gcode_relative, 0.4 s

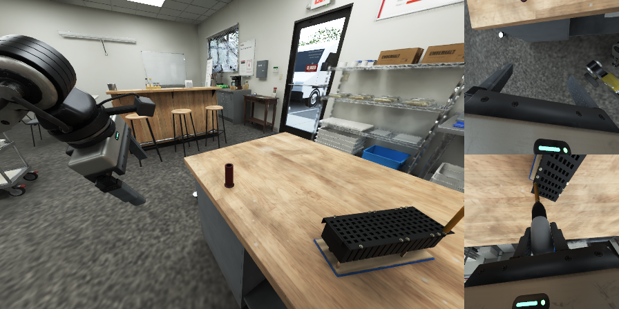R 533 -455 279, 36 -22 -91, 51 86 0, 34. L 347 280 290, 42 0 -91, -78 -51 -36, 108. Base. Camera 129 22 477, 86 22 -45, 24 -97 0

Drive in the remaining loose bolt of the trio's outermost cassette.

T1 G91 G1 X33.1 Y13.0 Z15.3 A0.0 B0.0 C0.0 S24.5
